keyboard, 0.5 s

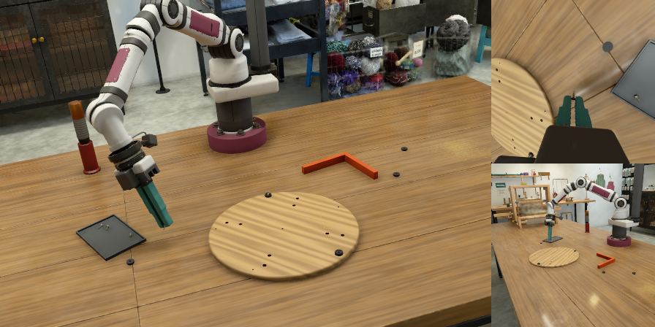R -227 580 933, 34 93 -15, -82 37 44, 6. Camera 634, -5 45 89, 99 10 0

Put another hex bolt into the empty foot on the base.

> d111 r14 s34 i13 e26 l28 x6
